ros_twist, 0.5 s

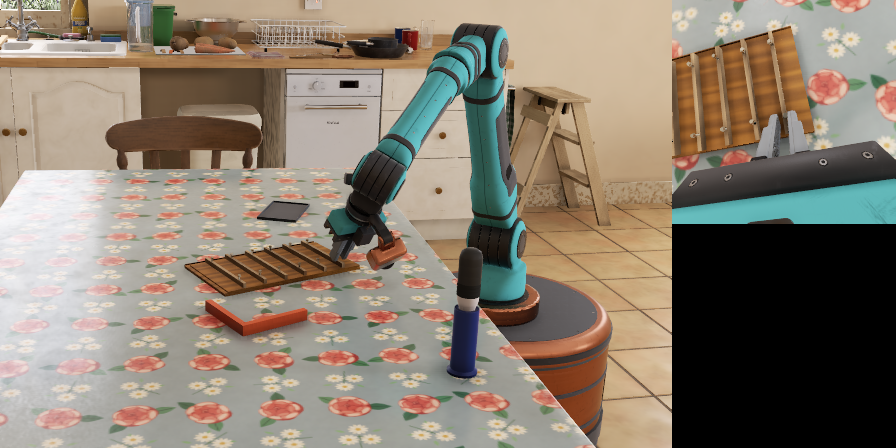R 783 149 795, -8 -54 -84, -99 14 1, 12. Base. Camera 1953 1412 1395, -65 -70 -30, -74 67 3

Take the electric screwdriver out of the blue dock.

twist: {linear: {x: 0.002, y: 0.009, z: 0.077}, angular: {x: 0.53, y: -0.07, z: 0.00}}
gripper: {position: 0.012}
cmd_vel: {linear: {x: 0.000, y: 0.000}, angular: {z: 0.000}}
